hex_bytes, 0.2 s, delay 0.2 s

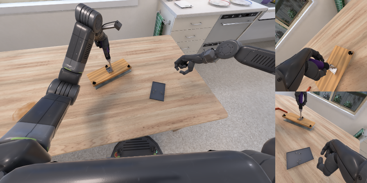R 242 401 388, -27 95 -15, -54 -2 84, 2, tips 17 35 106, 18 59 107, 6 43 74, -10 40 66, -22 39 60. L -185 351 497, -4 100 -8, 15 -8 -99, 23, tips 17 -28 123, 23 -66 125, 6 -67 124, -10 -41 61, -21 -40 55. Base. Head -3 53. Camera 555, 0 85 53, 100 0 0

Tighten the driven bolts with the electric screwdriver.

800800800800800800FCB800800800800800800800800800800800800800800800800800800800800800EA28008008008008008008008008008007F07E78048037EE800800800800800
